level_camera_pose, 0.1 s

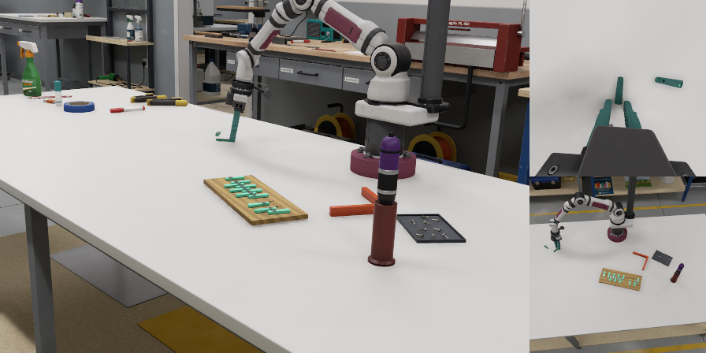R -88 438 1970, -17 98 0, -2 0 100, 21. Camera 1213, 1 27 96, 100 -2 0
R478610743483598500498500600021

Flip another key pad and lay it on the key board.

R478610743483598500498500600018
